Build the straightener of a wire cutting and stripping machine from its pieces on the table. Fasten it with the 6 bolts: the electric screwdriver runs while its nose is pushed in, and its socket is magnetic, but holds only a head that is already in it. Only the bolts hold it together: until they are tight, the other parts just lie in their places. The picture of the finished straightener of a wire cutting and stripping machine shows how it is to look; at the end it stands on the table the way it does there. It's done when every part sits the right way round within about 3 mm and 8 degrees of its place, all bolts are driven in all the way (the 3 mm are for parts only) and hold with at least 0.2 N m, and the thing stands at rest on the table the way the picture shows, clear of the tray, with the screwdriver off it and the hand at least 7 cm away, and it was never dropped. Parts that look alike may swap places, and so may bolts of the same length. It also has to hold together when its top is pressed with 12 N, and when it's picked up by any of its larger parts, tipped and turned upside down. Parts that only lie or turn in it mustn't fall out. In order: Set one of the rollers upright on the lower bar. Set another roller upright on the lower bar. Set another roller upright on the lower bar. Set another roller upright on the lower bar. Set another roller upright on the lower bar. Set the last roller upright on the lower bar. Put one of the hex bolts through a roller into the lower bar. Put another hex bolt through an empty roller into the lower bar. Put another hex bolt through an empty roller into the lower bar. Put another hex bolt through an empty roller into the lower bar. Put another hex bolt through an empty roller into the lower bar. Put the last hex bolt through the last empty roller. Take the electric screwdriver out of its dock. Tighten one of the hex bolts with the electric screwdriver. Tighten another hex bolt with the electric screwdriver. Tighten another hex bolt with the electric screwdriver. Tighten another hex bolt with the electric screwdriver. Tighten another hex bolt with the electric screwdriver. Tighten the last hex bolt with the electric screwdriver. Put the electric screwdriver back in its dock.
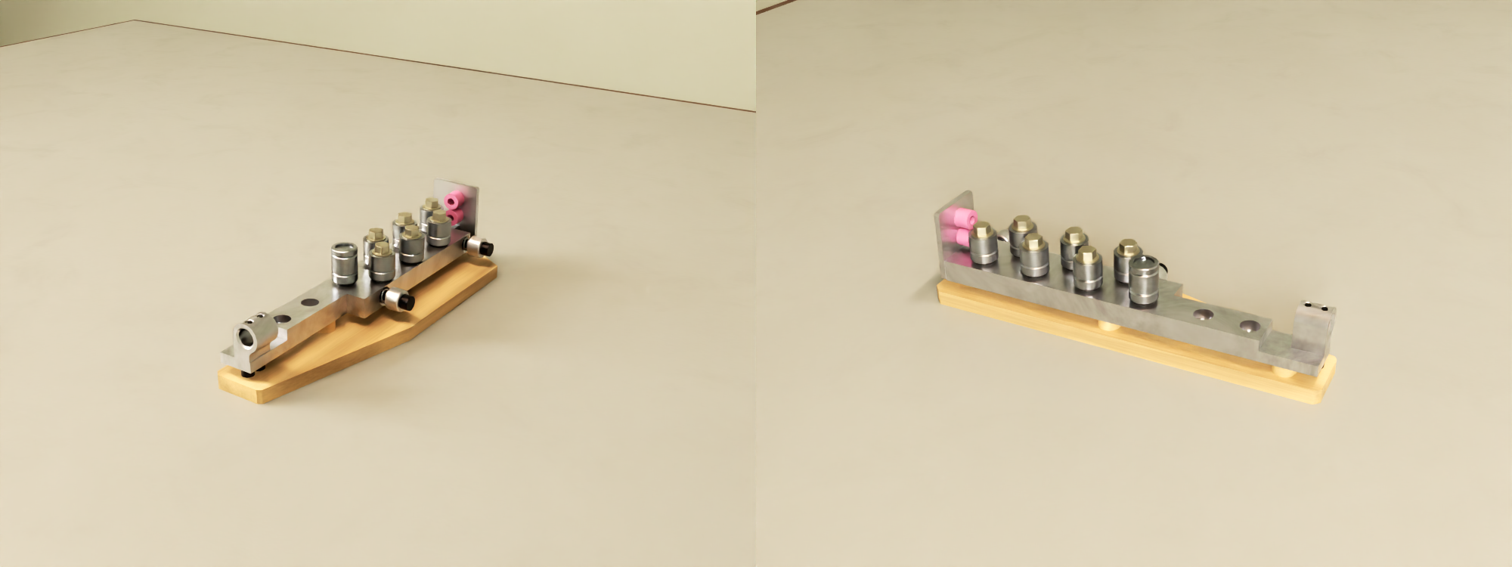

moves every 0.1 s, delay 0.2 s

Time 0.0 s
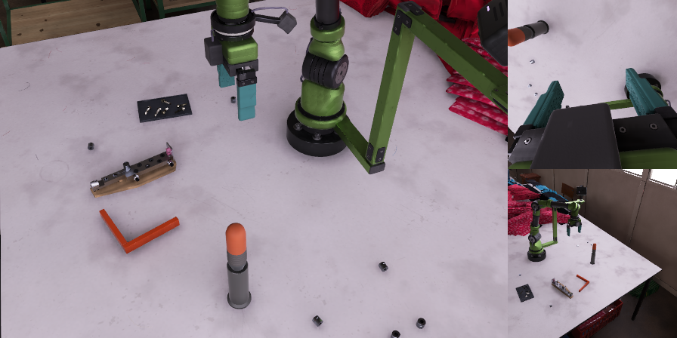C545 R490628426500600500466500594094e534583490

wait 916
R500500499500499500500
R502502497500497500500
R505505493500493501500
R509511487499486502500
R512515481498480503500
R517520477497475504500
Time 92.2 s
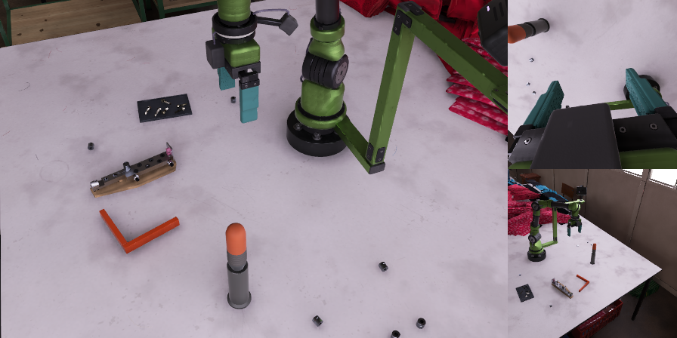C545 R491629425500600500461500592094e534583489

R521524473497472504460
R523526471496470504460
R524529471495469503460
R525531470495470502460
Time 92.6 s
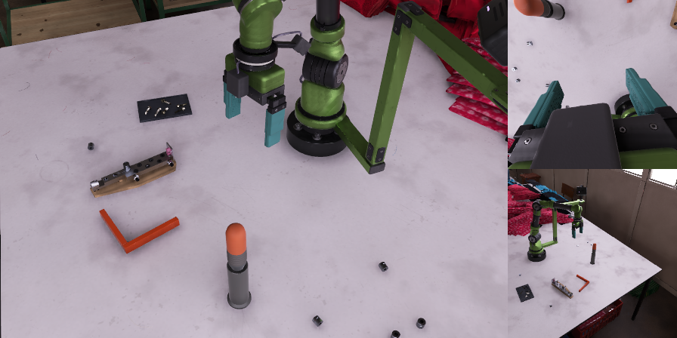C545 R498638415495600496431500572094e535583488

R526532469495471502460
R527532469495471502466
R527531470495472501500
R527530470495473500500
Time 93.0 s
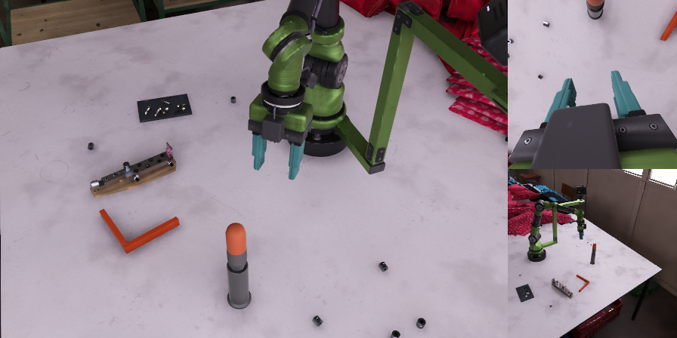C545 R509651401495599486406500534054e534584483

R526530471495473500500
R527529471495474499500
R529529471495475499500
R530530471496476499500
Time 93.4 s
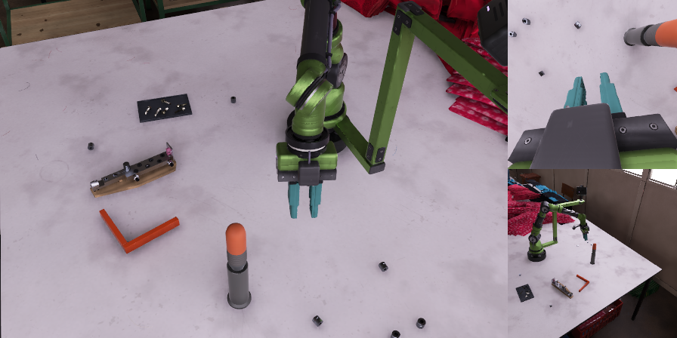C545 R521665388501598479400500493024e531587474

R530531471496476498500
R530531472496477498500
R530530474496478498500
R532529475497478498500
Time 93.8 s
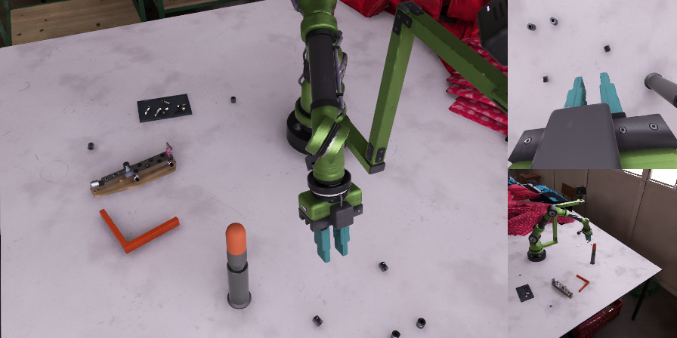C545 R534678375512596475410500457024e526594462

R533529476497479497500
R533529477497480497500
R530528478497481498500
R525524483498485498500
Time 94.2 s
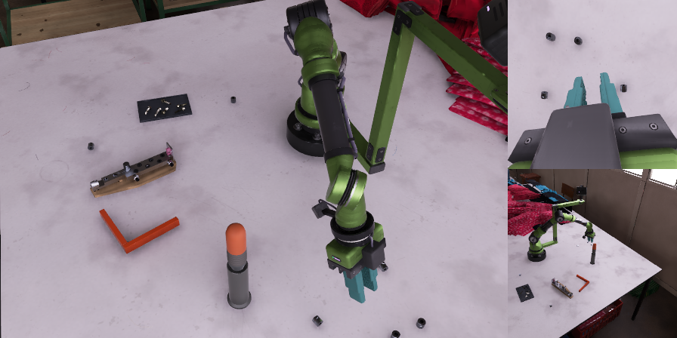C545 R548691364524594477429501430024e523605448

R518519489499489498500
R511515494499493499500
R504512498
R501508499
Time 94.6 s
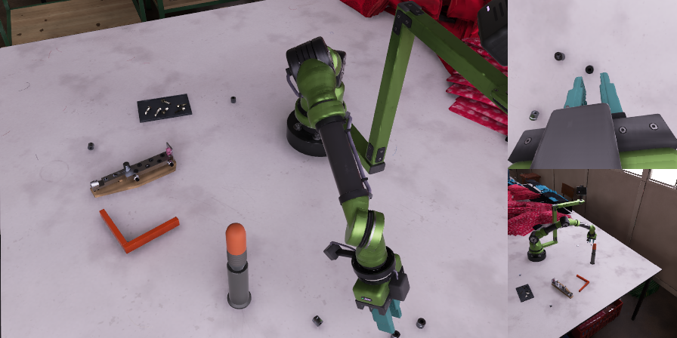C545 R559702357532593481447500415024e524618437

R500506500
R500503500
hold
hold
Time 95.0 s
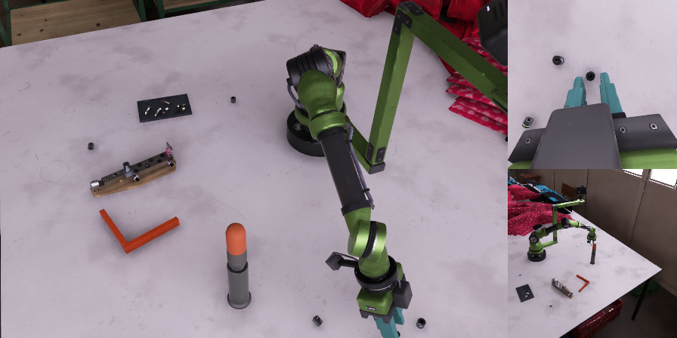C545 R560706356532593481449500414024e524621436

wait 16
R501503500500499500500
R501507501
R501510501
R501512501
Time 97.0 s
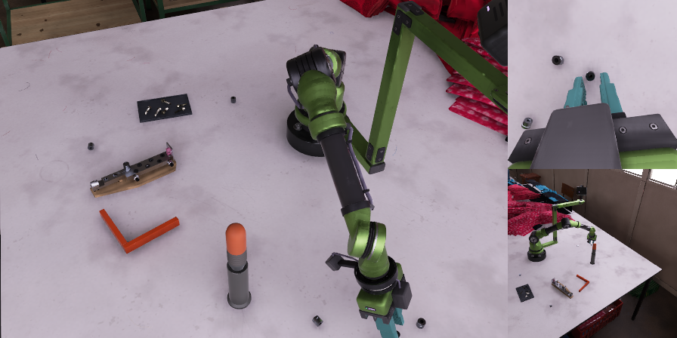C545 R560706356532593481450500414024e524621436

R501511501
R501507501
R500503501
hold
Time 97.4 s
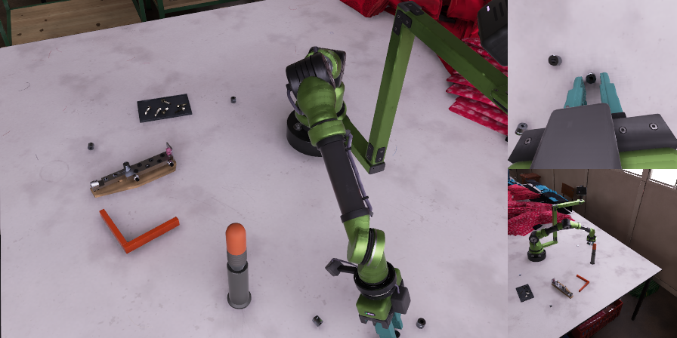C545 R560711356532593481450500413024e524623434

R500500500
R500500500500500500497
hold
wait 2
R500500499500500500497
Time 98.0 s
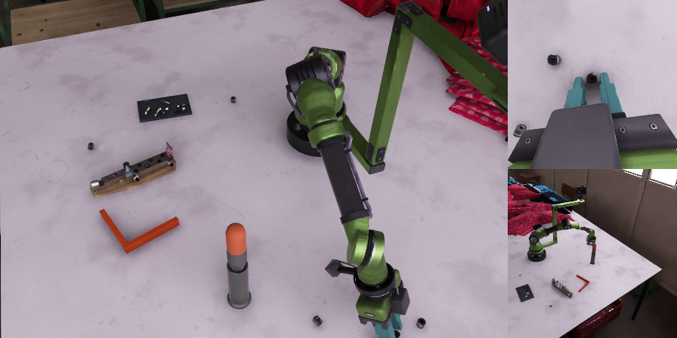C545 R560712357532593481450500413024e524623434

R500500499500500500497
R500500500500500500497
R500500501500500500497
R500500500500500500497
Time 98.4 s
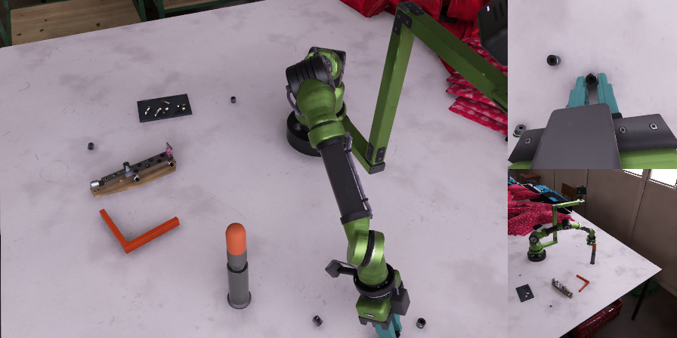C545 R560712356532593481450500413017e524623434

R500500500500500500497
hold
R500500500500500500497
hold
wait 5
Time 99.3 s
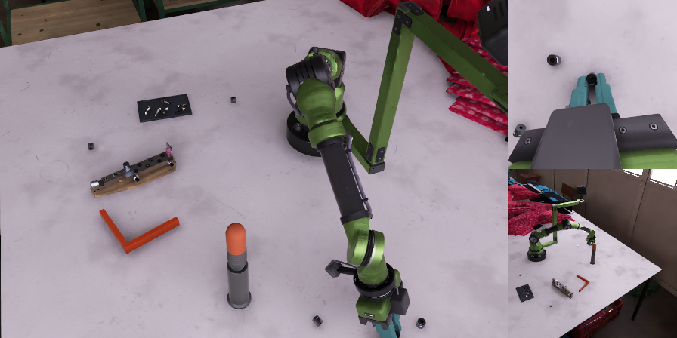C545 R560712357532593481450500413014e524623434

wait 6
R500499500
R501496500
R501491501
R500485501
R499481502501501501500
R499480505501504502500
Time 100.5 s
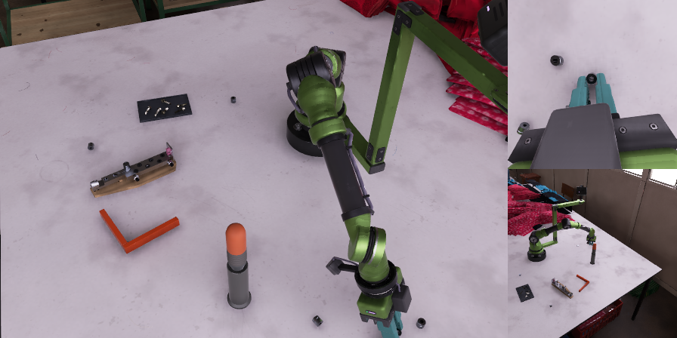C545 R561709357532593481450500413014e524622435

R497480512502508504500
R494481522504514506500
R490483530507520508500
R486484536509524509500e510471524
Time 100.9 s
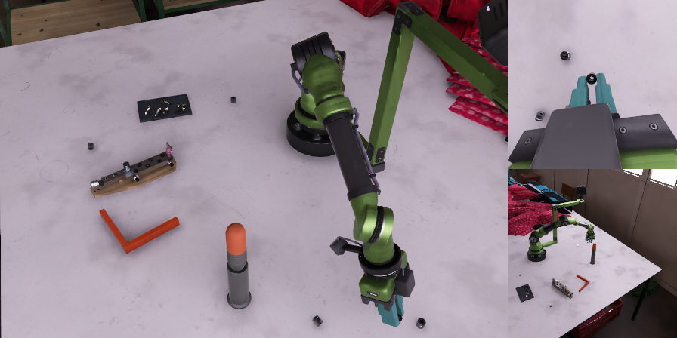C545 R560700361526595481443500418014e526615439

R483485539511527509500e505476523
R480486539512528509500e502481521
R478488538513528508500
R478490536514529506500
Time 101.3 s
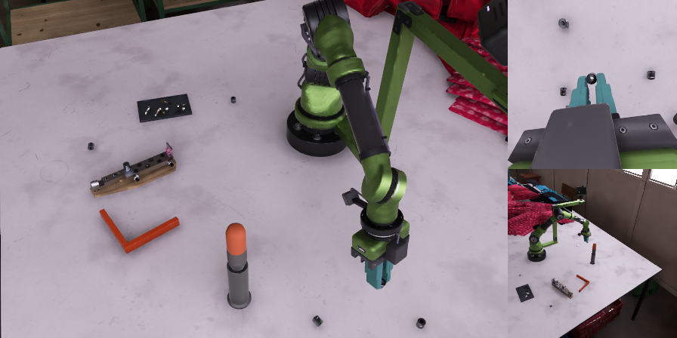C545 R554694377508599488417500445014e531602449

R478491534515529504500e496494508
R478493533515528503500
R477495531515528502500
R479496527516528500500
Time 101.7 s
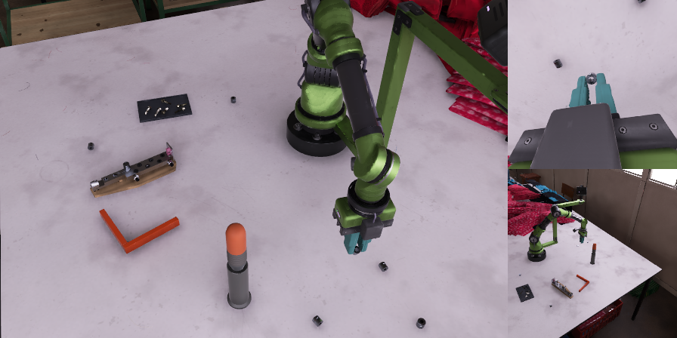C545 R544689392500600507401501485014e531597456

R479496523515529498500
R479498520515529497500
R478500517514528495500
R478501514513527494500
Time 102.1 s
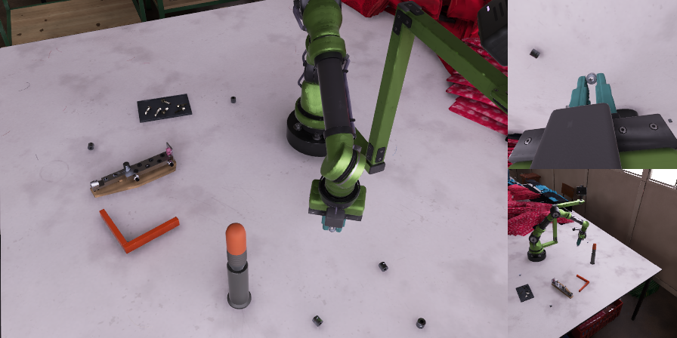C545 R535687404509596528404501528014e528597457

R478501512513528493500
R479501508512528491500
R479502504511528490500
R479504501509528489500
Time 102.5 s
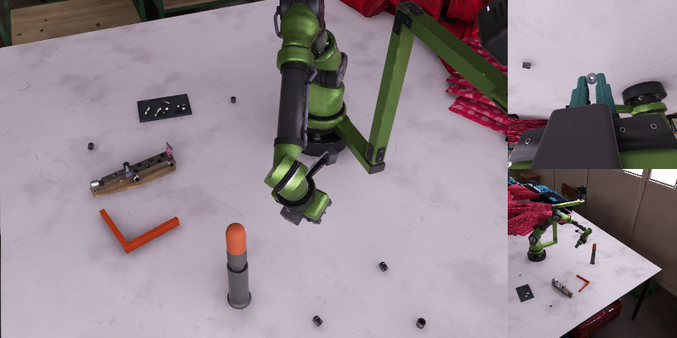C545 R525688410536585537428501569014e518601455

R480506499508528488500
R480507496507528487500
R480508492505528487500
R481510490504528487500
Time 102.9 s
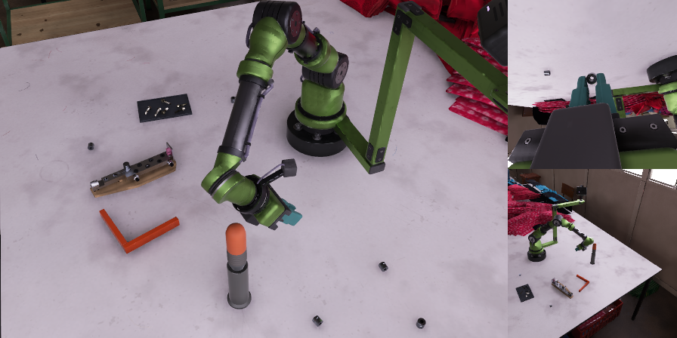C545 R517690410562574528458500591014e510606455

R482512488502528486500
R483513486501528485500
R484514483499527486500
R486516482498526487500
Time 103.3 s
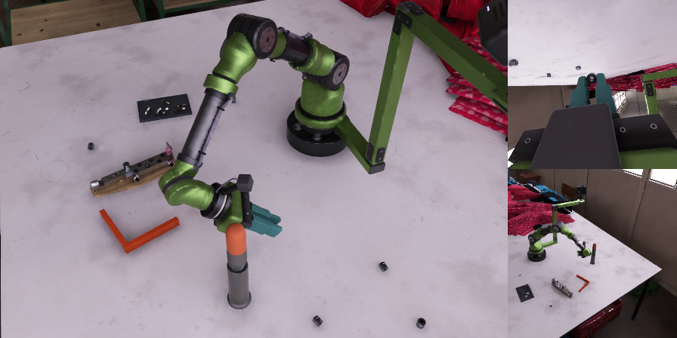C545 R508694405582557500500500600014e498613456

R488516484498523489500
R492516487497517492500
R496516491498511495500
R499515495499506498500
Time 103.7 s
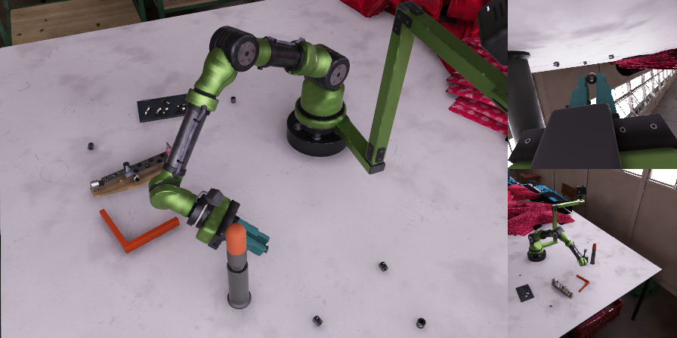C545 R502701398586541468535500594014e489621458

R499514499499503499500
R499511500
R500506500
hold
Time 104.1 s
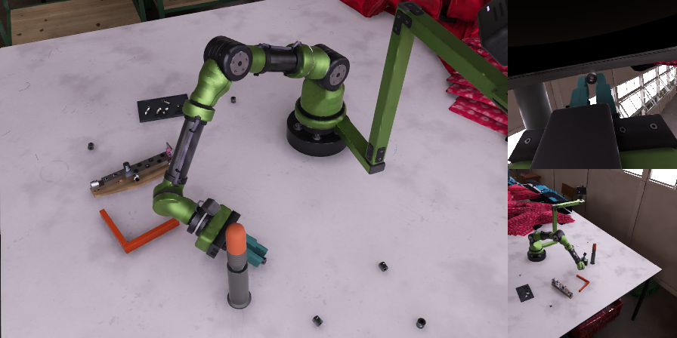C545 R502707397584537460543500590014e486626458

hold
hold
hold
hold
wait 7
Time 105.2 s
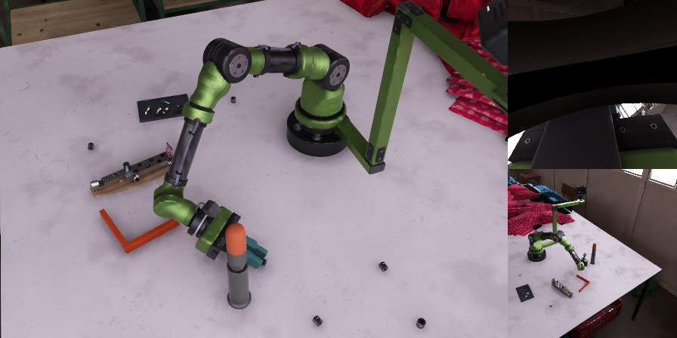C545 R502708396584537460543500590014e486627458

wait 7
R500501500
R500502500
R500503500
R500504500
R500504500
R499503500
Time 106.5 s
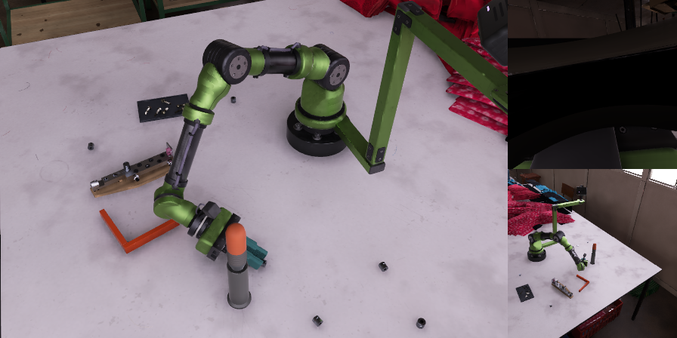C545 R502709396584537460543500590014e486628458

R499501500500500500510
R500501500
hold
hold
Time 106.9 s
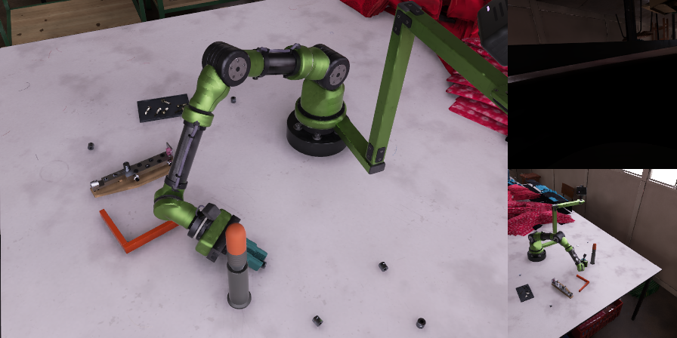C545 R502710396584537460543500590014e485629457

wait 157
R500499500
R500497500
R500495500
R500492500500500501500
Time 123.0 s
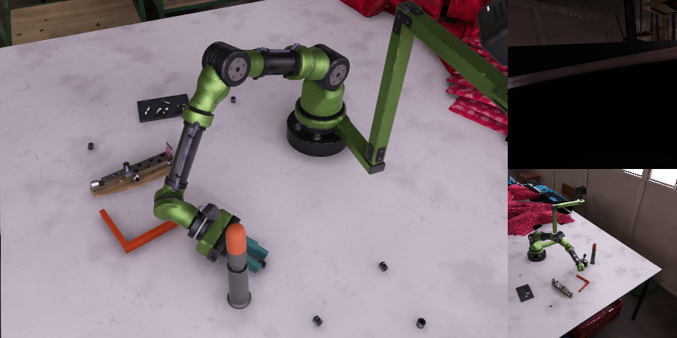C545 R502710396584537460543500590024e485629457

R500490500501500503500
R501492500503500507500
R501495500505500512500
R502498500508500517500
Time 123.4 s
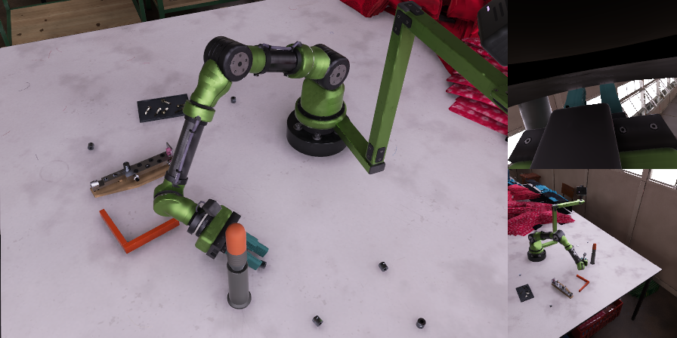C545 R502707396583539460543501590024e487625458

R502499500510500522500
R502498499511500525500
R502498499512500526500
R501498500512500526500
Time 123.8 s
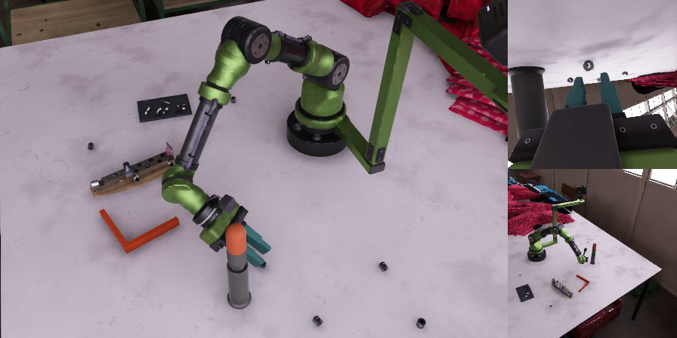C545 R502706396571562466543501590024e498614456

R501498500512500527500
R501499499512500527500
R501499499512500526500e538490495
R501498499512501525500e532495496
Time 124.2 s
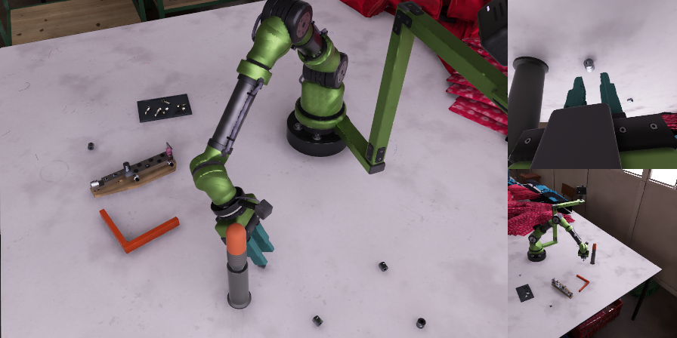C545 R503705396541589480543500590024e516603454

R501498499511501524500e528498495
R500499498509500521500e521501494
R500501499507500516500
R501505500505500509500e507504494
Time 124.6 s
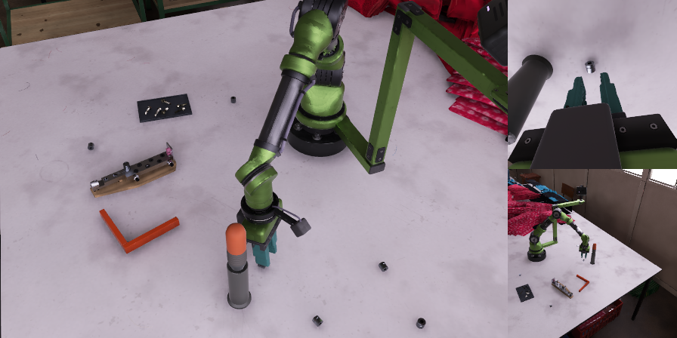C545 R504704396504600498543500590024e531600452

R500508500502500505500
R499508500e496503497
R500506500
R500503501
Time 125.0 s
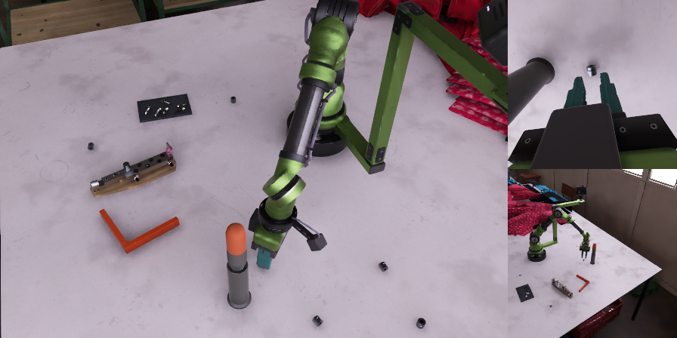C545 R504706395488599505543500590024e535602449

hold
hold
hold
hold
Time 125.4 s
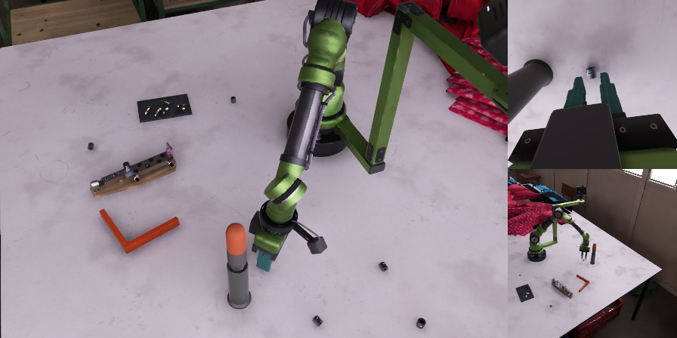C545 R504707396488599505543500590024e534602449

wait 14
R500501500
R500504500501500500500e495502498
R500508500
R499510499
R500510499e493504497
R500508500
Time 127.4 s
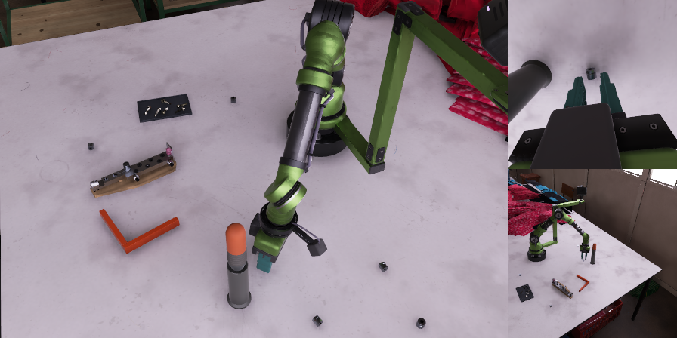C545 R504709396488599506543500590024e532603448

R500505500
R500502500
hold
hold
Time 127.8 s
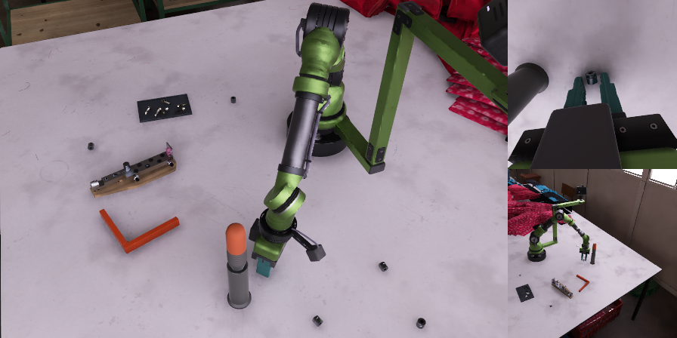C545 R503713395488599506543500590024e531604447

R500500500500500500497
hold
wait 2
R500500500500500500497
hold
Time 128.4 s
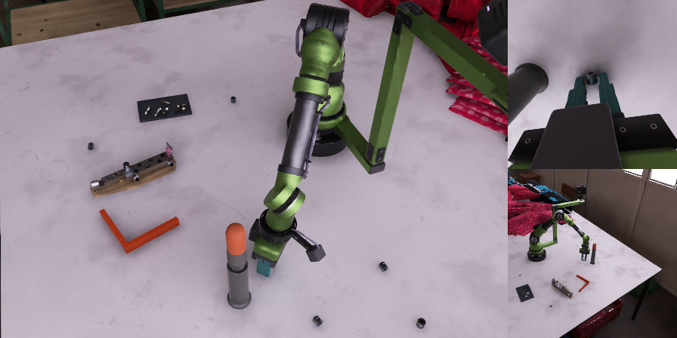C545 R503713395488599506543500590021e531604447

R500500500500500500497
hold
R500500500500500500497
hold
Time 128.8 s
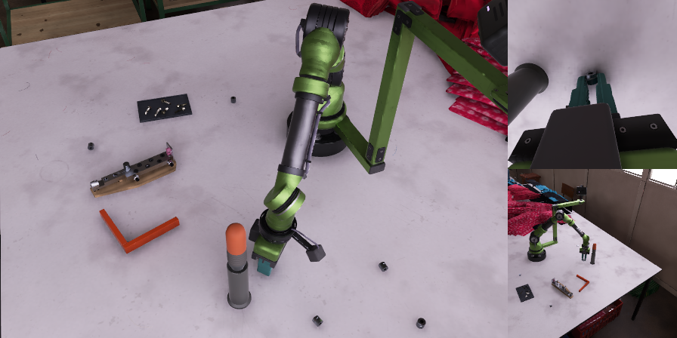C545 R503713396488599506543500590015e531604447

R500499500500500500497
hold
R500500500
hold
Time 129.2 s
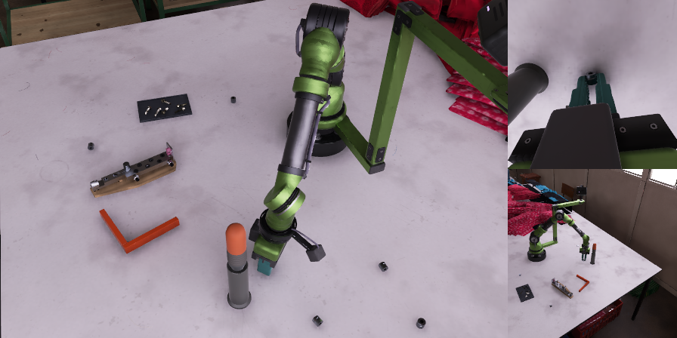C545 R503713396488599506543500590014e531604447

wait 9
R500498500e496499502
R500495500
R499490500e494495507
R500486500
R495485503499502497500e489492512
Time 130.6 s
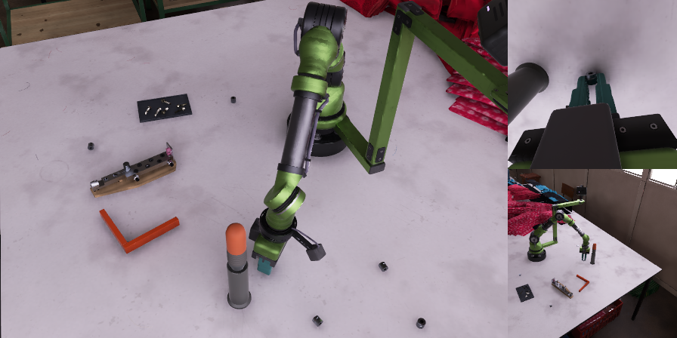C545 R503712396488599506543500590014e530604448

R489486507497504494500
R479487512495507491500
R471487515493509487500
R464488520491512484500
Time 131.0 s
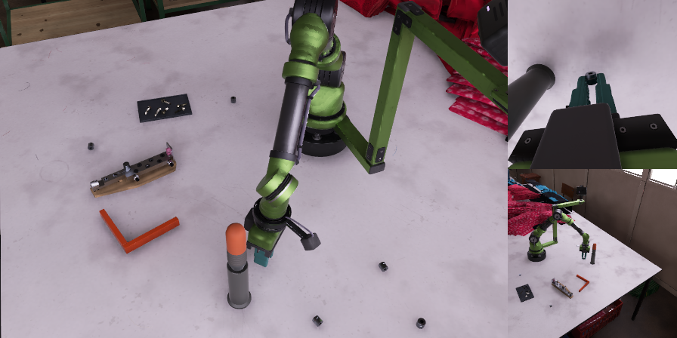C545 R501706397492600504545500589014e525600453

R462488523489513483500
R461489525487513483500
R460490526486514483500
R460491526486514483500
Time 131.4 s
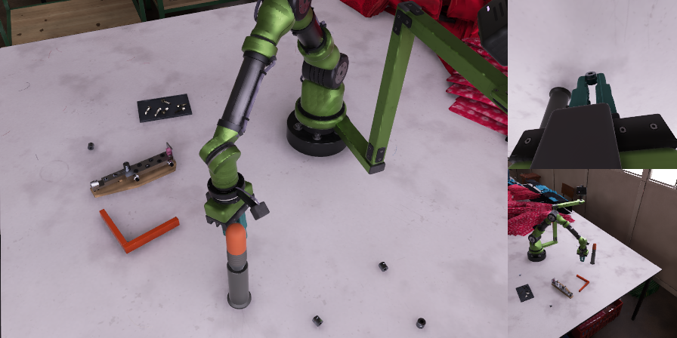C545 R487700406513599490560500580014e513597464

R459492525485514484500
R459493525484514486500
R459494525483513487500
R458494524483513488500
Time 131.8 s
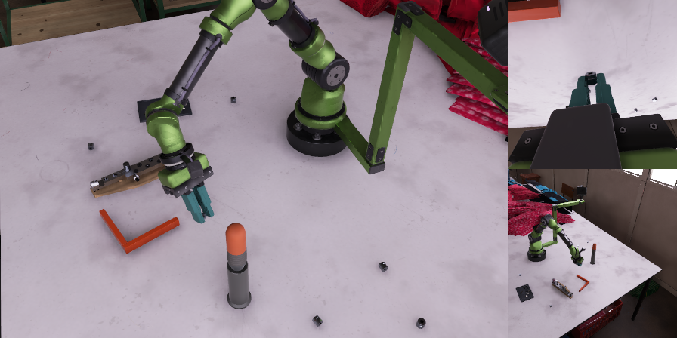C545 R469696417532588464575500566014e499599478

R459495524483513489500
R459496524483512490500
R459498524483512491500
R459499524483512492500
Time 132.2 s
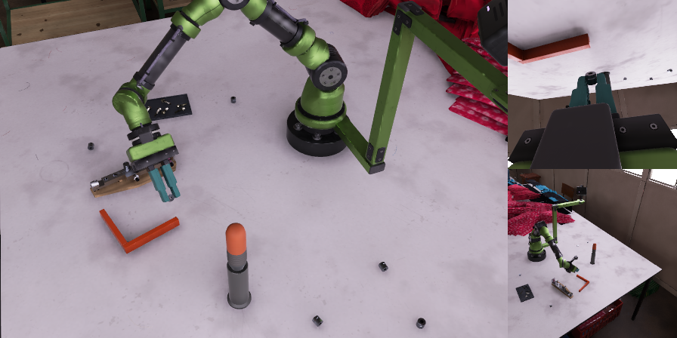C545 R451693428536568436587500549014e486606491

R459499525484512493500
R459500526484511494500
R460501526484511495500
R462502527484511496500
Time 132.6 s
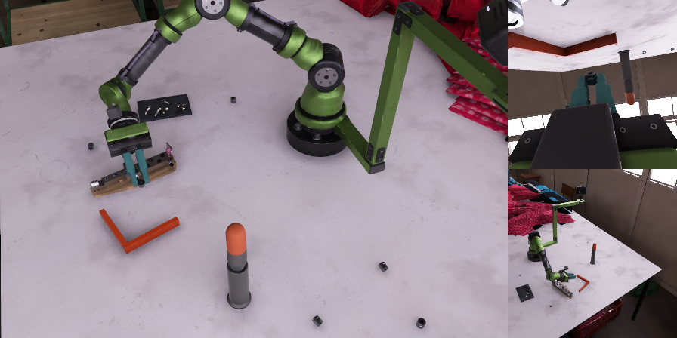C545 R431692441528542414595500531014e474622507

R465503527486510497500
R473505523489508498500
R481507517492506499500
R489511510495503499500
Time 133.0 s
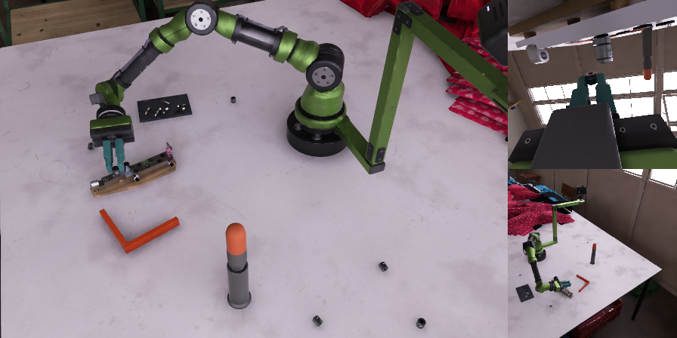C545 R416693453516520403599500516014e469638517

R495514505497501499500
R498513502
R499509501
R500506500
